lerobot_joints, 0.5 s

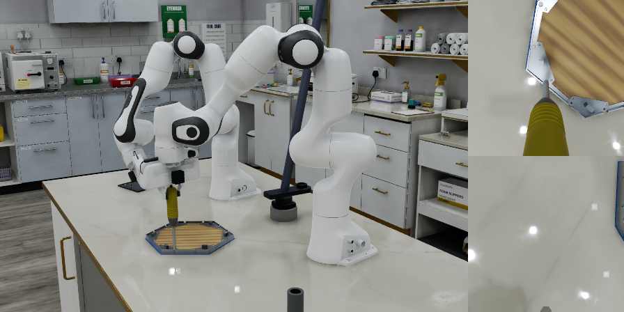R joints -37 12 14 151 41 53 -44, 386 -402 80, -15 66 -73, 28 74 61, 2. L joints -45 8 75 138 -11 40 -39, 479 105 197, 0 -1 -100, -98 -20 0, 34. Camera 1062 1658 707, -45 -86 -23, -89 46 -2
{"right_j1.pos": -36.6, "right_j2.pos": 11.6, "right_j3.pos": 14.3, "right_j4.pos": 150.9, "right_j5.pos": 40.6, "right_j6.pos": 53.0, "right_j7.pos": -43.6, "right_grip.pos": 2, "left_j1.pos": -44.7, "left_j2.pos": 8.1, "left_j3.pos": 75.4, "left_j4.pos": 138.2, "left_j5.pos": -11.1, "left_j6.pos": 40.1, "left_j7.pos": -39.0, "left_grip.pos": 42}

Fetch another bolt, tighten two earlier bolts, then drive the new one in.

{"right_j1.pos": -33.4, "right_j2.pos": 19.1, "right_j3.pos": 21.2, "right_j4.pos": 145.7, "right_j5.pos": 54.8, "right_j6.pos": 65.3, "right_j7.pos": -5.6, "right_grip.pos": 0, "left_j1.pos": -44.4, "left_j2.pos": 8.3, "left_j3.pos": 75.0, "left_j4.pos": 138.8, "left_j5.pos": -11.6, "left_j6.pos": 39.1, "left_j7.pos": -38.6, "left_grip.pos": 34}
